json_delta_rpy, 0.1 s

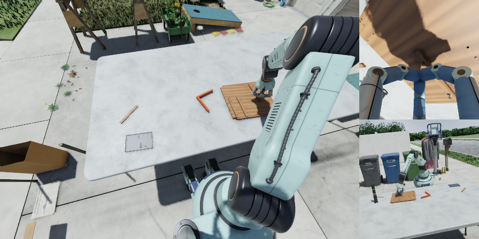R 399 -432 49, -7 -35 -94, 94 30 -18, 0, tips 0 -7 132, 8 4 132, -6 4 132. Base. Head -14 62. Camera 41 194 650, 46 -11 -88, -24 -97 0

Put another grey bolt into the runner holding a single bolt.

{"arm": {"position": {"x": 0.2, "y": -0.2, "z": -1.2}}}
